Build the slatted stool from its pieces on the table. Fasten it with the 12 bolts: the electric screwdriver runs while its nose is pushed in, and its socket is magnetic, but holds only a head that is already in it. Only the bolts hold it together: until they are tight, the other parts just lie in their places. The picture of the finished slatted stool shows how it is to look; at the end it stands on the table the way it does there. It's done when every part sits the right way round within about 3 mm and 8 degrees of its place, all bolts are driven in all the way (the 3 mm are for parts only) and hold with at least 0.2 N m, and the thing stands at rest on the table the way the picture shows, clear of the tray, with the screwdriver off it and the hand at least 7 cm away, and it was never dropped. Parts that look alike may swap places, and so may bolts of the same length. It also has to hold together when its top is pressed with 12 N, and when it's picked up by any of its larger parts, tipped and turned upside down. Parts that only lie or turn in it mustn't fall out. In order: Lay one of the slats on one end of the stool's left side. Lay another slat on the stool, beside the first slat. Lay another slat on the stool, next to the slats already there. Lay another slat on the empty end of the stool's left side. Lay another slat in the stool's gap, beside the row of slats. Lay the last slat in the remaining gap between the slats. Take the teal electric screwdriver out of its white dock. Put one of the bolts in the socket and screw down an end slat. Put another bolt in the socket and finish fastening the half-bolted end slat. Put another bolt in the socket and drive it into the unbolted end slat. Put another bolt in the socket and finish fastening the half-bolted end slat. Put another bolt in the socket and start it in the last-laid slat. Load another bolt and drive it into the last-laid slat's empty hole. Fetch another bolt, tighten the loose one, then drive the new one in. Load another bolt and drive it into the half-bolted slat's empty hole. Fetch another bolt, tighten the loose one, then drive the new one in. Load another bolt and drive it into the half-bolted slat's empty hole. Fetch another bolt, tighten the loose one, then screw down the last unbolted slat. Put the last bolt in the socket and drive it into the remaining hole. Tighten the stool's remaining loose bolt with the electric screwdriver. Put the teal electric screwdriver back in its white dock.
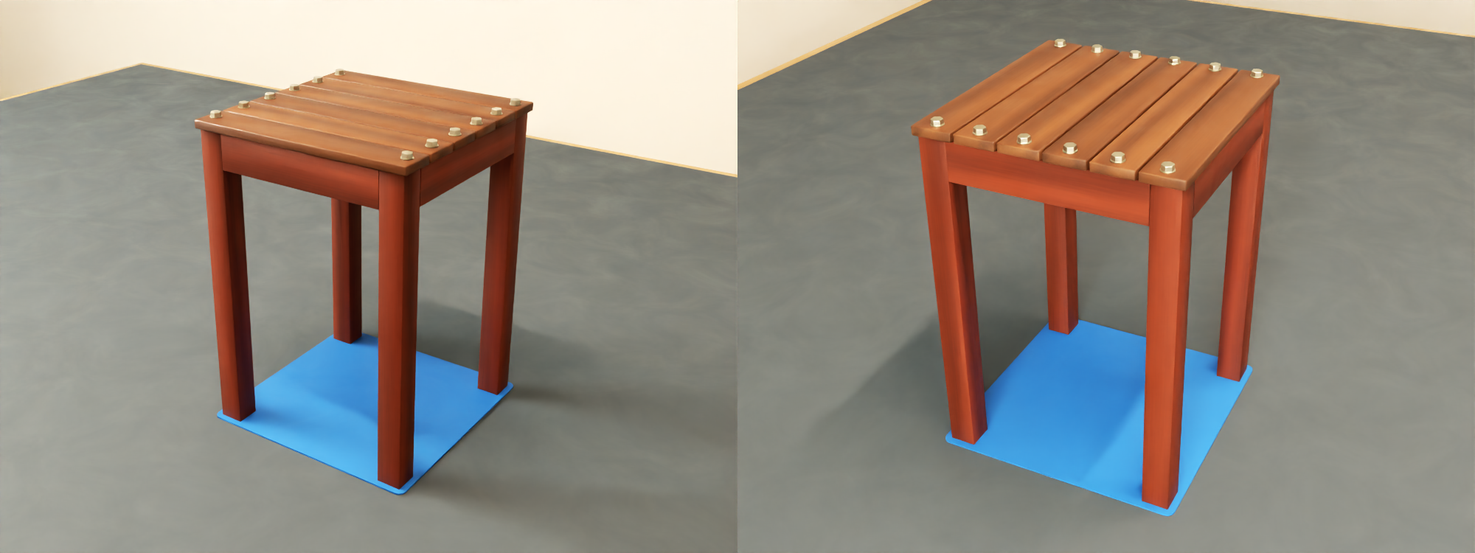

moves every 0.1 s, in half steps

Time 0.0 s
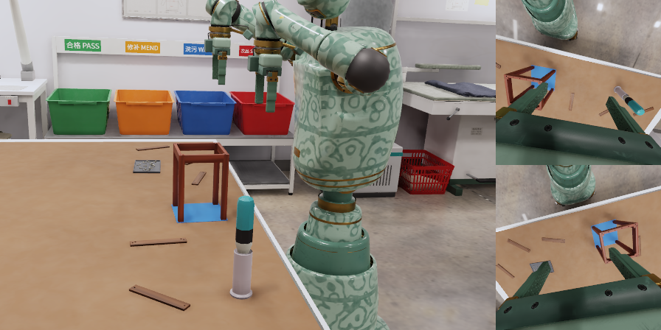C517 R478557663500600500520500402110e481505735 L512560583501600500520500402110e562530538

hold
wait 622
B501499500
B504495500
B509487500
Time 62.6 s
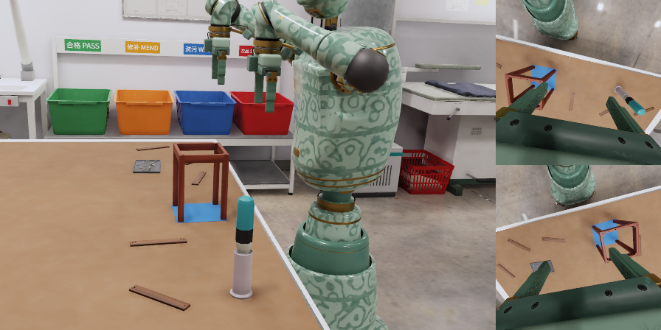C517 R477557664500600500520500402110e480505736 L511560583500600500520500402110e561530538

R498500504 B515478499
B520472499
L498498505 B522470499
B521471500
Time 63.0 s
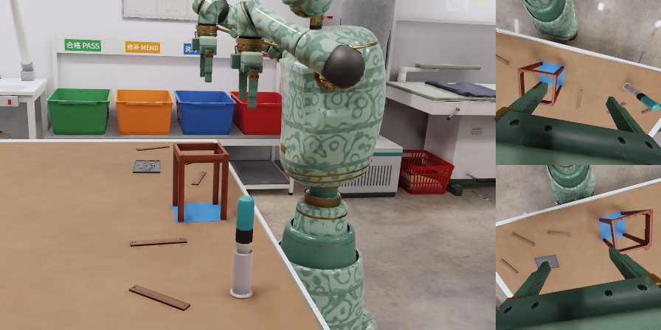C517 R466558674500600500519500402110e471505745 L499560594501600500520500402110e552530547

B518476500
B513483500
B506491499
hold
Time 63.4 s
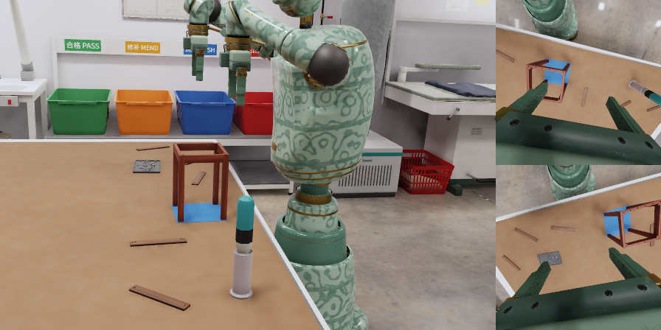C517 R461558679500600500519500402110e464505751 L494560599501600500520500402110e545530554

hold
hold
hold
hold
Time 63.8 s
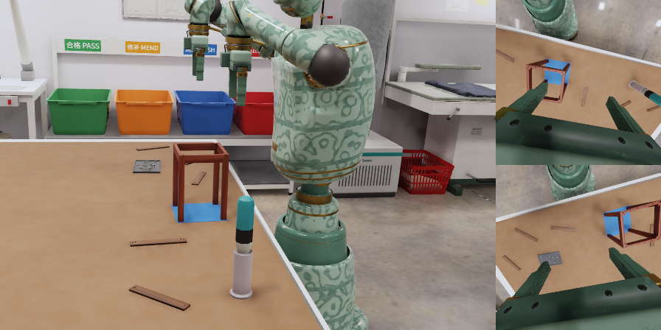C517 R461558679500600500519500402110e464505752 L494560599501600500520500402110e545530554

hold
hold
hold
hold
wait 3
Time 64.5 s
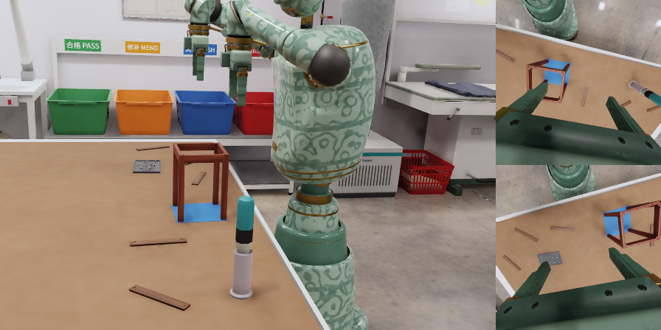C517 R461557679500600500519500402110e464505752 L494560599501600500520500402110e545530554

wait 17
L499500502
L495502502501498503500
L489504504503496503500
L486504507504494506500
